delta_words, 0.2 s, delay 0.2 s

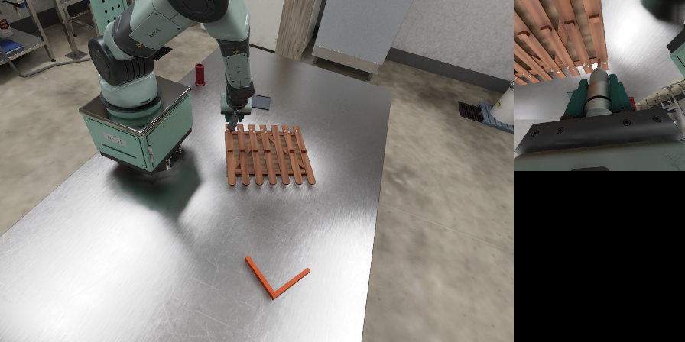R -4 627 781, -4 89 45, -99 0 -11, 33. Camera 773, 9 75 65, 99 -12 0

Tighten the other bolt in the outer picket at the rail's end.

R left 2 up 11 away 3 tipnear 1 close 10
